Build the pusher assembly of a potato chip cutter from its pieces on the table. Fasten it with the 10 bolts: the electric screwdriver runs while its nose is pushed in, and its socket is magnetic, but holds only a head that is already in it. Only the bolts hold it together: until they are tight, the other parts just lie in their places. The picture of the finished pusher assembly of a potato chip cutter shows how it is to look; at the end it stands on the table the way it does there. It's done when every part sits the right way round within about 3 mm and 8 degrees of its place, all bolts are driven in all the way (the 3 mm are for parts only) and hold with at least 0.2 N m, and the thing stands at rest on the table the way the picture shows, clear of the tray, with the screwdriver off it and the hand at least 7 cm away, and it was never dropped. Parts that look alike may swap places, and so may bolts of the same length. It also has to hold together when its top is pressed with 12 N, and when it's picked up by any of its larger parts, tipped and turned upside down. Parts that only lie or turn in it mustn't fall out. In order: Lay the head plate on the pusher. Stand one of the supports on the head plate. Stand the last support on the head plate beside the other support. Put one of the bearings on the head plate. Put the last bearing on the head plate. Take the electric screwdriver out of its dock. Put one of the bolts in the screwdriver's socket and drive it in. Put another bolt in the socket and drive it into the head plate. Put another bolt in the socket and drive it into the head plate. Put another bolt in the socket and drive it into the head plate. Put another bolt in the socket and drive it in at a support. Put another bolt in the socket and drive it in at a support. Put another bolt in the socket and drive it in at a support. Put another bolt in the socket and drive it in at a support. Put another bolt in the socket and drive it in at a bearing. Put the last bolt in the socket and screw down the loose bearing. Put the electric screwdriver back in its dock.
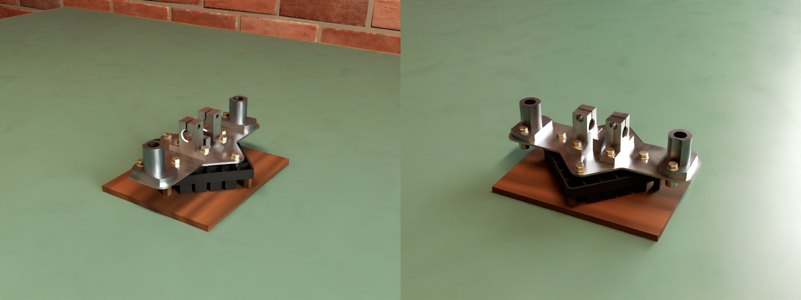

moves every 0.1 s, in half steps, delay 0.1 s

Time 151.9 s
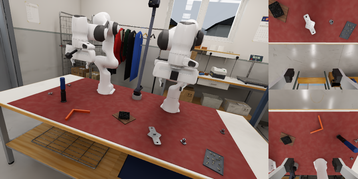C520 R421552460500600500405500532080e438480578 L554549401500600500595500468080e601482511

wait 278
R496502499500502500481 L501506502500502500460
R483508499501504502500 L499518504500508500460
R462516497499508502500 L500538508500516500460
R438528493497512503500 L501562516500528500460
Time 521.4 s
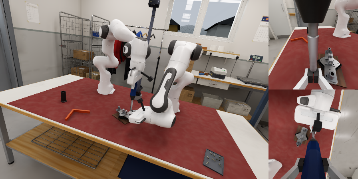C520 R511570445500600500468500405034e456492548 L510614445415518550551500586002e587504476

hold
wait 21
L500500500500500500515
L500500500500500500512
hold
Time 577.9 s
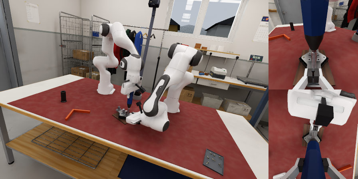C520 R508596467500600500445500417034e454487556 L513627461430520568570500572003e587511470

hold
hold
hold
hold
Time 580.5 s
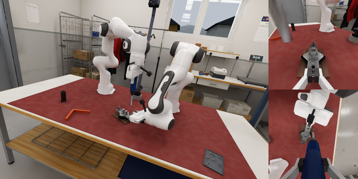C520 R510562450500600501463501407034e454488555 L520620455430523567569500572003e590507473

R507474473498492501500 L574490439481500478500
L579498435476500474500
R499496498 L585504435472500469500
L586504439470500467500
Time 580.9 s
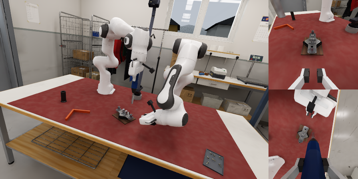C520 R511557445500600500468500405034e455490550 L536618442435544562569499573015e594501478

R500496500 L589504442470500469500
L592506446472500469500
L597508448472500469500
L599508454473500471500
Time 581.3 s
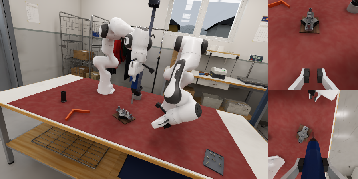C520 R511557445500600500468500405034e455490550 L555619430448569550568498573015e597495483

L600510458475500472500
L597512455478498475500
L596516451479498479500
L593518448482500480500
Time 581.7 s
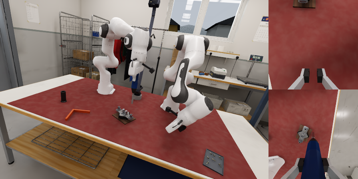C520 R511557445500600500468500405034e455490550 L576621421462585537567498575015e600493487

L591520446484500480500
L586522446484498482500
L588520445482498482500
L592520444482498482500
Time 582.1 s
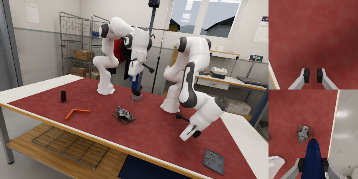C520 R511557445500600500468500405034e455490550 L595625410473593526566498575015e603495483

L594518443482498482500
L595520447484498482500
L593518448484498482500
L595518447482498482500
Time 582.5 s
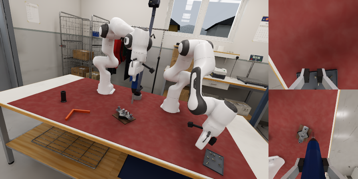C520 R511557445500600500468500405034e455490550 L615629399485598515565498576015e605499478

L591516448482498482500
L579516450485500484500
L564516456488500487500
L545514470491498490500
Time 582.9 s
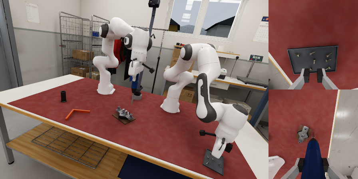C520 R511557445500600500468500405034e455490550 L632631389495600505564499577015e607504472

L528508481492498494500
hold
L503502497
hold
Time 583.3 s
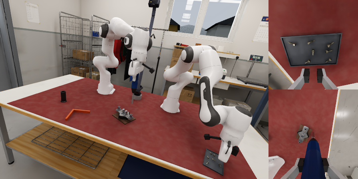C520 R511557445500600500468500405034e455490550 L639633385499600500563500578015e608507469

hold
hold
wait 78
L498502501500502500494
L497512503
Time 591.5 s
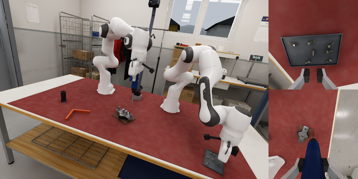C520 R511557445500600500468500405034e455490550 L639633385500600500563500578015e608508469

L494524508
L490534509500502500500
L490534507
L493526504
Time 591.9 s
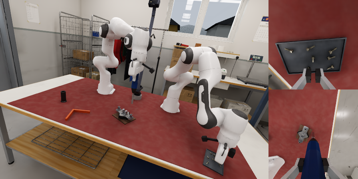C520 R511557445500600500468500405034e455490550 L637639386499600500565500576008e608509468

L499516502
L500512500
L500510500
L498508501
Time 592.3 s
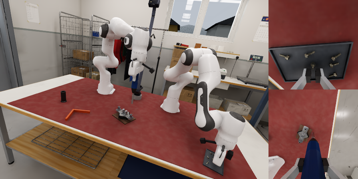C520 R511557445500600500468500405034e455490550 L637642387500600500564500577008e608511466

L498504501
L500504500
hold
L500502500
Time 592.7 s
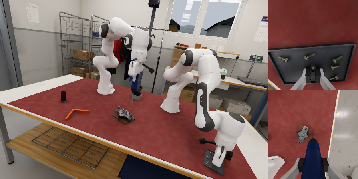C520 R511557445500600500468500405034e455490550 L636643387500600500564500576008e608512465

L500500500500500500492
hold
hold
hold
hold
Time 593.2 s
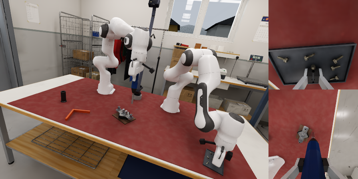C520 R511557445500600500468500405034e455490550 L636643387500600500564500577002e608512465

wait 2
L500498500
L500496500
L500480500
L500460500
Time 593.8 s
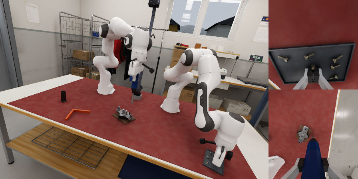C520 R511557445500600500468500405034e455490550 L636643387500600500564500577002e608512465

L499452498
L499460498
L500478500502500499500
L500490500
